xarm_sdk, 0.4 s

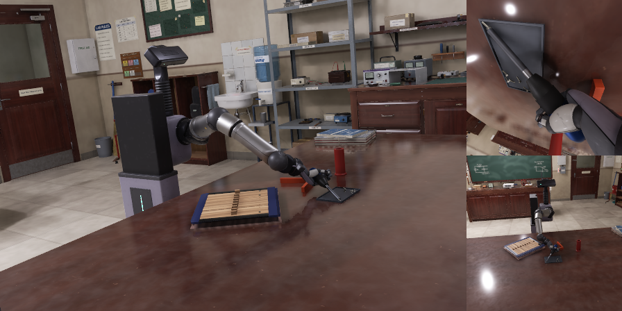R 69 -765 63, 73 -67 12, 27 12 -96, 0, tips 13 41 102, 18 49 103, 4 36 103, -10 46 101. Base. Camera -1496 -1586 526, 76 61 -20, 60 -79 -11
arm.set_servo_cartesian([68.7, -764.6, 63.0, -82.7, 15.3, -130.5])
arm.set_gripper_position(0)
arm.move_thumb(13.1, 41.1, 102.0)
arm.move_index(18.0, 48.6, 103.3)
arm.move_middle(3.7, 36.5, 103.3)
arm.move_ring(-9.8, 45.7, 101.0)
base.move(0.0, 0.0, 0.0)

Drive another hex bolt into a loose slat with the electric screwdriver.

arm.set_servo_cartesian([66.5, -767.4, 63.9, -82.9, 15.3, -130.6])
arm.move_thumb(12.2, 49.2, 98.9)
arm.move_index(17.7, 42.2, 100.8)
arm.move_middle(3.7, 33.5, 101.4)
arm.move_ring(-9.7, 45.6, 100.9)
base.move(-0.1, 0.0, 0.0)
